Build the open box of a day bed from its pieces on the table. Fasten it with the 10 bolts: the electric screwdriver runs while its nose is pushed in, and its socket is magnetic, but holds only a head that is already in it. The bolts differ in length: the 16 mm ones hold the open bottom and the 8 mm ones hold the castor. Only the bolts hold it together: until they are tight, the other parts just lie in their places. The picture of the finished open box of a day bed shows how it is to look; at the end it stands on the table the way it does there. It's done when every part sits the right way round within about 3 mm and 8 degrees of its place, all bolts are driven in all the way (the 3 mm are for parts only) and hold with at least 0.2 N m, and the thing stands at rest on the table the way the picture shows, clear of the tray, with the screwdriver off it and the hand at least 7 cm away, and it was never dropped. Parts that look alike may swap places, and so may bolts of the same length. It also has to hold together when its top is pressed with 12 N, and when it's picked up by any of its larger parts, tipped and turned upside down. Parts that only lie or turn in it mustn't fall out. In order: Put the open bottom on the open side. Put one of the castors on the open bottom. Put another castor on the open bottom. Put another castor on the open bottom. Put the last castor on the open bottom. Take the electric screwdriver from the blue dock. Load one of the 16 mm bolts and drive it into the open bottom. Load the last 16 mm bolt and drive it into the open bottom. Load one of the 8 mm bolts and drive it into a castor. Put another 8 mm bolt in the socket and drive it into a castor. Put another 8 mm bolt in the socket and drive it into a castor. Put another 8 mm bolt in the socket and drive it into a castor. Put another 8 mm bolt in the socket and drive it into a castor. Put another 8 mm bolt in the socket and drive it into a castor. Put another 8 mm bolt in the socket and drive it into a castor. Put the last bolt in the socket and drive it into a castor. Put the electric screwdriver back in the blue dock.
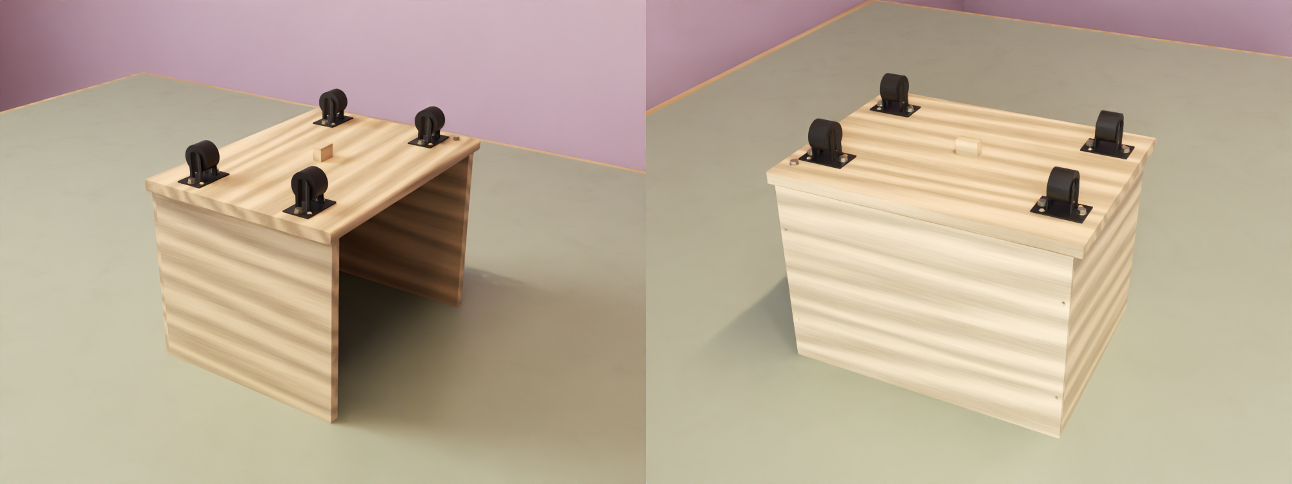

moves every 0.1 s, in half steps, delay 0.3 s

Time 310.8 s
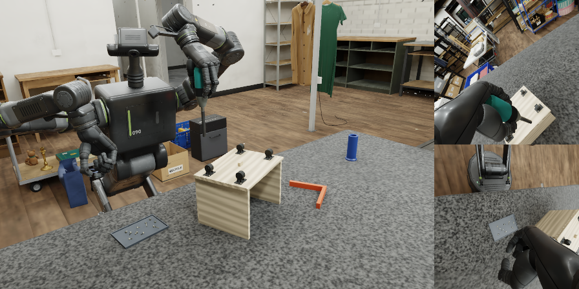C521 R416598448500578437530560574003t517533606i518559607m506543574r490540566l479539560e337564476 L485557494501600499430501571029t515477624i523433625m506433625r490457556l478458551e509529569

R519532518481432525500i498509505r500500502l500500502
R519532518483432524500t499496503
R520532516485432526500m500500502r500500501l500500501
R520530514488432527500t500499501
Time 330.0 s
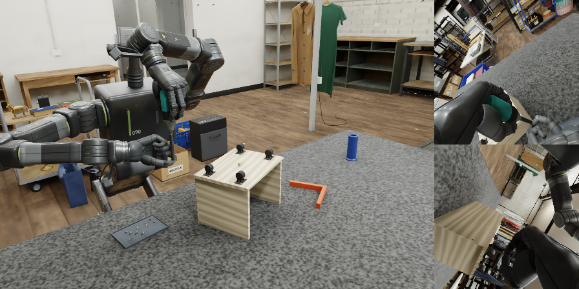C521 R465597472591526466535499594000t519539607i519551608m507545563r490543556l478542551e338585474 L463569478502600500431501572029t515477624i523433625m506433625r490457556l478458551e491533552

Rt501513493i503490493 L500498502500542500500e533512509
Rt501512493i502490493m500499501r500499501 L501496504498542500500
R501498504l501500501 L501494504498542502500
Rt501511493i502491493m499500502 L499496504500542502500
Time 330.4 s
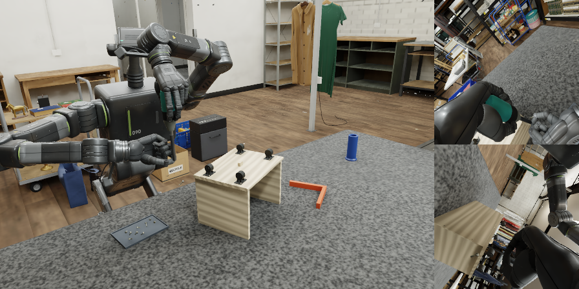C521 R465596472591526466535499594000t518541606i519550607m507545562r490543556l478542551e338585474 L465569478502600499453501588029t515477624i523434625m506433625r490457556l478458551e498536554

Ri502490493r500500501 L501496504500540500500
Rt501512493m500500501 L499496504500540500500
L499496504498542502500
L501494504498542502500
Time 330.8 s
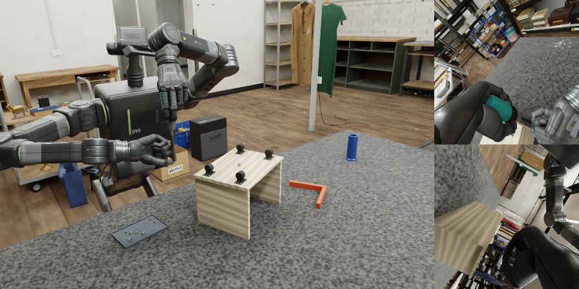C521 R465597472591526466535499594000t519541606i520550607m506545564r490542557l478542552e338585474 L466569478501600499479501598029t515477624i523433625m506433625r490457556l478458551e505539556

Rt501511493i502491494 L503494503500540502500e512520499
L501492504500528500500
hold
Rt501510493 L499488504
